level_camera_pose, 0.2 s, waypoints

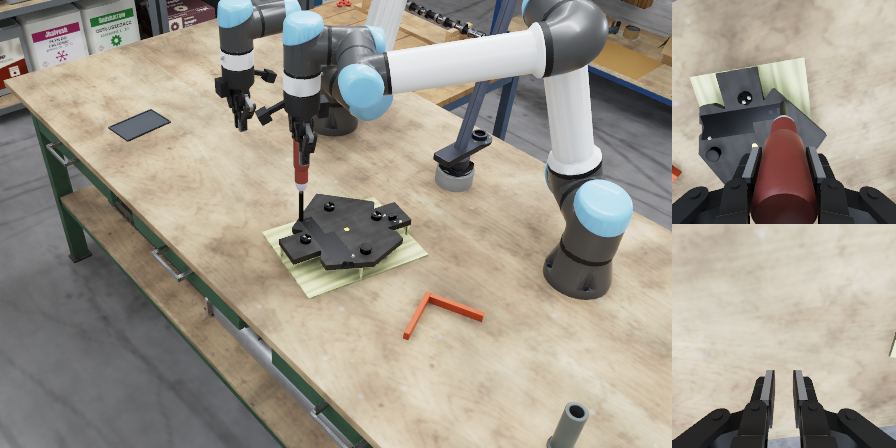R -196 873 1423, 0 100 0, 54 0 -84, 15. L -40 812 1210, 0 100 0, -34 0 94, 36. Camera 1063, 3 64 77, 100 -4 0
R451718606500600500554500416015 L490703552500600500466500594036

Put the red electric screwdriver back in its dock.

L490704552500600500466500594000
